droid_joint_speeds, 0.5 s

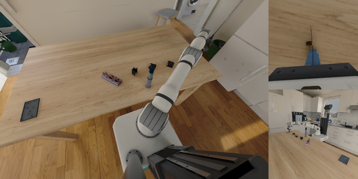R joints 56 72 29 0 79 109, 484 -634 778, 0 0 -100, -25 97 0, 1. Torso joints 382. Base. Camera -13 126 1397, 48 -18 -86, -35 -94 0

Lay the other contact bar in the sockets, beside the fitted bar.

[-0.05, -0.27, 0.32, 0.02, 0.09, 0.01, 0.97, 0.000, 0.000, 0.000, 0.000]
